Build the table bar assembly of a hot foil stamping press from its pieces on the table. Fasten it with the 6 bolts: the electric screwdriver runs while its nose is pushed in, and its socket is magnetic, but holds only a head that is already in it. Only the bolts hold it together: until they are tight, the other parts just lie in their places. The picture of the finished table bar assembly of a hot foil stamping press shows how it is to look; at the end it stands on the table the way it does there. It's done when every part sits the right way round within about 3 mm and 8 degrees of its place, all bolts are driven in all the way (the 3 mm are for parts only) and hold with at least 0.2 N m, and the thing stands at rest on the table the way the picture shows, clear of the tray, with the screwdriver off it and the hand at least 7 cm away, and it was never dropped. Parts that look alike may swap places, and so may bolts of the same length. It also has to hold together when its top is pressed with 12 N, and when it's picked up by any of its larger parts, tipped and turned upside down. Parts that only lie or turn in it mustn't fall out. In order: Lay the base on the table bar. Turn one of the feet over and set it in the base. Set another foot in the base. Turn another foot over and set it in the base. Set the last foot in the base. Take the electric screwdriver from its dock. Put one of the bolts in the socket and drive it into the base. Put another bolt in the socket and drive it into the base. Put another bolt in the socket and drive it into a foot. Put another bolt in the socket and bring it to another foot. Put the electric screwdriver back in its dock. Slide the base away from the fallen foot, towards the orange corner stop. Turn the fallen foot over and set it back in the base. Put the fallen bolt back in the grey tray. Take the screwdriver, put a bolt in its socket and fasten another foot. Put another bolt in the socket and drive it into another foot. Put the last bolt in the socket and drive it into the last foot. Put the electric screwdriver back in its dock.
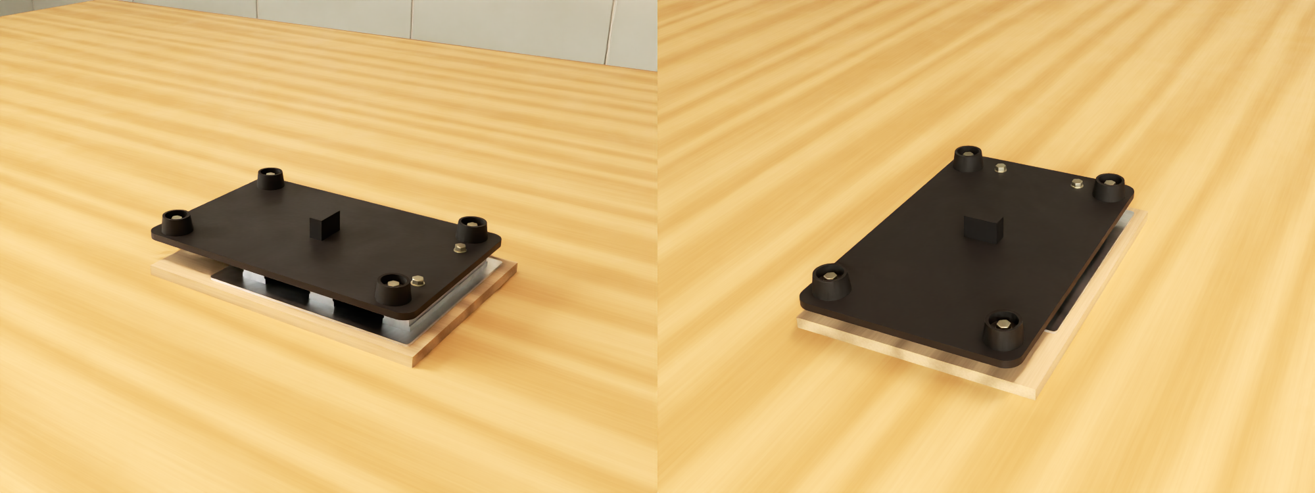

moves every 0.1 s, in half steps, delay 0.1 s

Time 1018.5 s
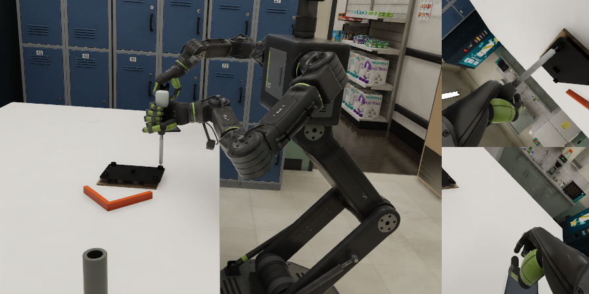C518 R455589651500600500402500479000t517536606i519558608m506543574r490540566l479539560e526541718 L452582544427506432566483427000t535436603i520463568m506464569r491469565l479471564e525580487

L501498494
L503498493
L506496497m500491489
L508496499
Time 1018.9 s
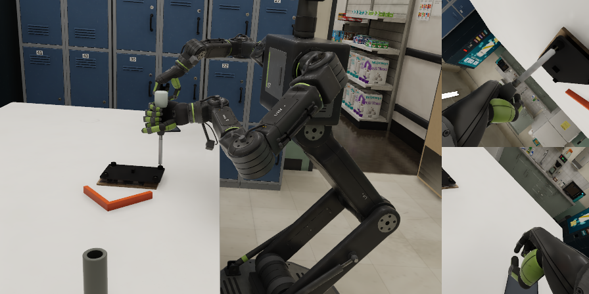C518 R455589651500600500402500479000t517536606i519558608m506543574r490540566l479539560e526541718 L452583543427506432566484427000t535436603i520463568m506464569r491469565l479470564e525580487

L506498501
L502498502
L498498500m499491488
L500498500l499489484
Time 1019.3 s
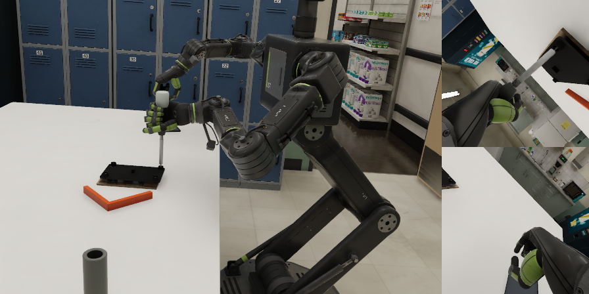C518 R455589651500600500402500479000t517536606i519558608m506543574r490540566l479539560e526541718 L452583543427506432566484427000t535436603i520463568m506464569r491469565l479470564e525580487

hold
hold
hold
hold
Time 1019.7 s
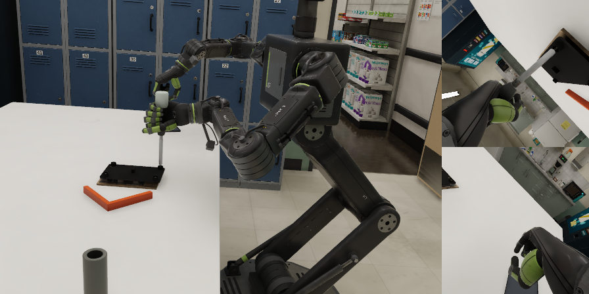C518 R455589651500600500402500479000t517536606i519558608m506543574r490540566l479539560e526541718 L452583543427506432566484427000t535436603i520463568m505464569r491469565l478471564e525580487

hold
hold
L502498498m500491488
L500500498
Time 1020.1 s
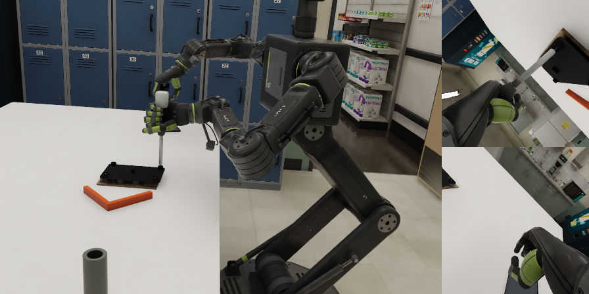C518 R455589651500600500402500479000t517536606i519558608m506543574r490540566l479539560e526541718 L452583543427506432566484427000t535436603i520463568m505464569r491469565l478471564e525580487

L502500498
L504500497i502493490
L504500499
L504500501r499488487
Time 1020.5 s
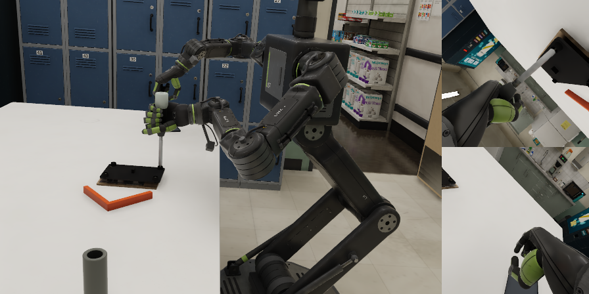C518 R455589651500600500402500479000t517536606i519558608m506543574r490540566l479539560e526541718 L452583543427506432566484427000t535436603i520463568m505464569r491469565l478471564e526580487

L502500500i501493490
hold
L502500498
hold
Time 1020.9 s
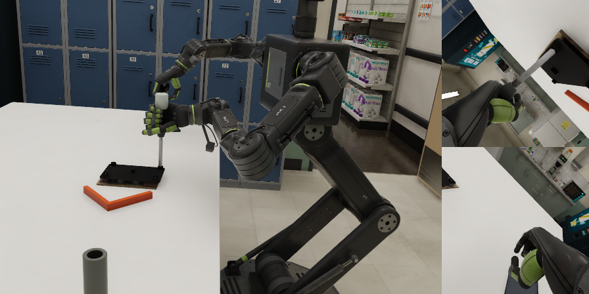C518 R455589651500600500402500479000t517536606i519558608m506543574r490540566l479539560e526541718 L452584543427506432566484427000t535436603i520463568m505464569r491468566l478471564e526581487

L504502497
Lr499489486
L502500500
L502500500m501491488
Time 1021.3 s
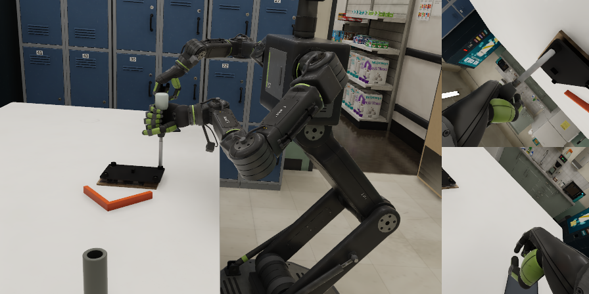C518 R455589651500600500402500479000t517536606i519558608m506543574r490540566l479539560e526541718 L452584543427506432566484427000t535436603i520463569m505464569r491469565l478471564e526581487

hold
Li500493490
Le542566526
Lm500491488l499489483
hold
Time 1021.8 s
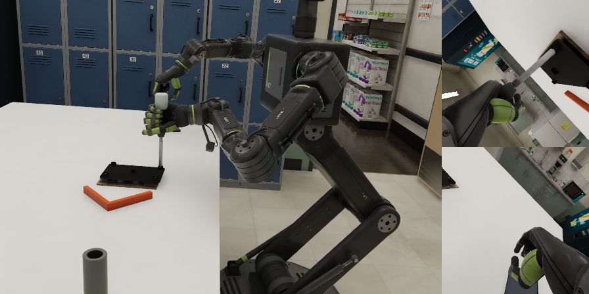C518 R455589651500600500402500479000t517536606i519558608m506543574r490540566l479539560e526541718 L452584543426506433566484427000t535436603i520463569m506464569r491469565l478471564e529587489

Li501493490
hold
hold
L502500498
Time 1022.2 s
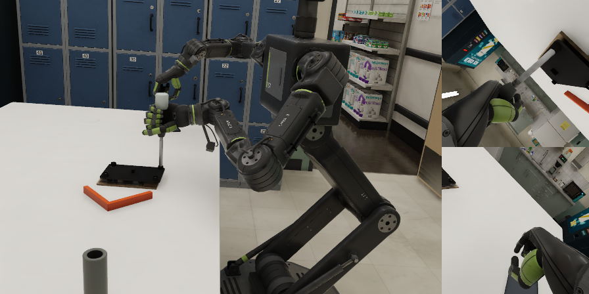C518 R455589651500600500402500479000t517536606i519558608m506543574r490540566l479539560e526541718 L452584543427507432566484427000t535436603i520463568m506464569r491469565l478471563e531589490

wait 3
Lm499491488r498489485
hold
Ll500488484
hold
Lr499489486
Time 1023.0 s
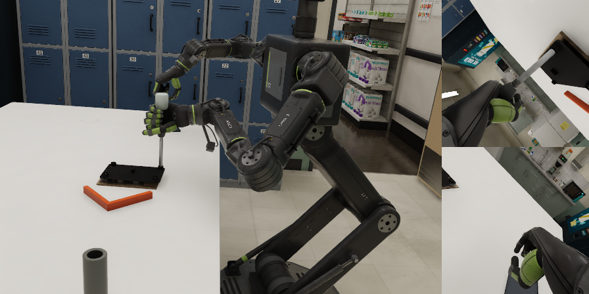C518 R455589651500600500402500479000t517536606i519558608m506543574r490540566l479539560e526541717 L452584543427507432566484427000t535436603i520463568m505464569r490469565l479471563e531589490

hold
L500498498m500491488
L497498496
hold
L499496494
L501496496
